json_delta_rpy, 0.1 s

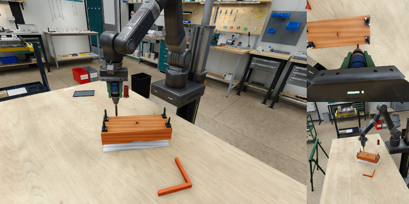R 524 14 237, 0 0 -100, 83 -56 0, 37. Base. Camera 857 570 552, -64 -61 -48, -71 70 7

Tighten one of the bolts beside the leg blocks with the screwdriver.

{"arm": {"grip": 0.24}}
